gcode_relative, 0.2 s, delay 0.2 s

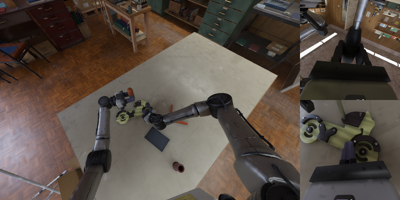R 493 -51 31, 70 39 -60, 48 -88 0, 0. L 581 6 155, 0 -100 3, 100 0 0, 35. Base. Head -16 62. Camera 223 -18 738, 45 -13 -88, -27 -96 0

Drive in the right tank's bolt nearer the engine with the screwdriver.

T1 G91 G1 X0.0 Y0.0 Z0.0 A0.0 B0.0 C0.0 S0.3
T2 G91 G1 X0.0 Y0.0 Z0.0 A0.0 B0.0 C0.0 S0.0
